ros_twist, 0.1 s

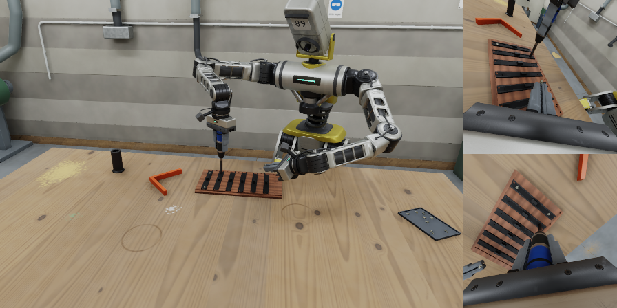R 485 -185 126, -1 0 -100, -25 -97 0, 31. L 478 10 85, -22 -89 -40, -96 11 27, 2. Base. Camera 1491 453 623, -79 -46 -40, -51 86 1

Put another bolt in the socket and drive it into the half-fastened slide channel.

right_twist: {linear: {x: 0.000, y: 0.000, z: 0.000}, angular: {x: 0.00, y: 0.00, z: 0.00}}
right_gripper: {position: 0.022}
left_twist: {linear: {x: 0.011, y: -0.097, z: 0.011}, angular: {x: -0.37, y: -0.63, z: -0.34}}
left_gripper: {position: 0.000}
cmd_vel: {linear: {x: 0.000, y: 0.000}, angular: {z: 0.00}}
